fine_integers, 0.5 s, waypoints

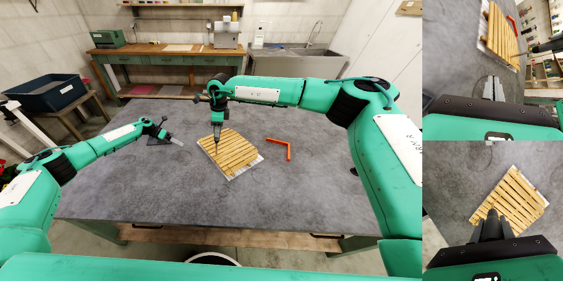R 627 2 189, 1 0 -100, 100 -7 1, 34. L 670 197 53, -11 -87 -48, -63 -32 71, 2. Base. Camera 138 6 600, 72 4 -69, 5 -100 0
62728,207,18877,22940,21397,61,3444,67033,19711,5252,19447,-7653,3009,165,0,0,0

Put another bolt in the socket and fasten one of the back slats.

62745,198,18382,22952,21403,56,2451,64991,16639,5808,14348,-12855,9917,29,0,0,0
